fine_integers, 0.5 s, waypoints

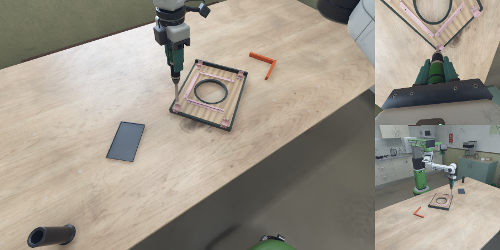R 881 -27 209, -6 3 -100, -100 -3 6, 31. Base. Head -31 59. Camera 500 160 551, 44 -27 -86, -52 -85 0
88073,-2672,20910,22424,-21700,-981,3080,0,0,0,-5457,10326

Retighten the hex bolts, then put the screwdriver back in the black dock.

88139,-2639,19883,22423,-21697,-975,12,-14,38,1,-5460,10327
